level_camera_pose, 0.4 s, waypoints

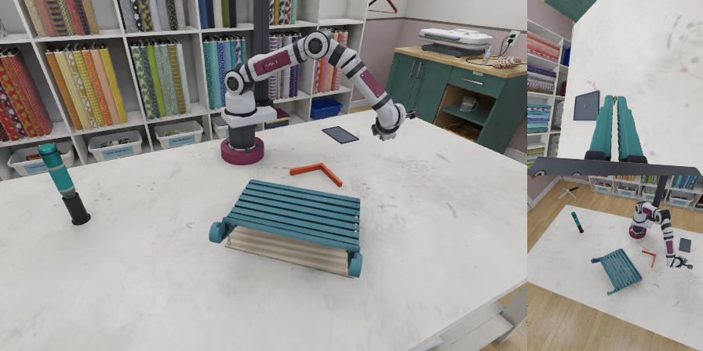R 426 448 923, 29 61 74, 22 71 -67, 6. Camera 564, 0 56 83, 100 0 0
R607612481529561574522571433006

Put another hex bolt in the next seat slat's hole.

R601606444569551551524551417000
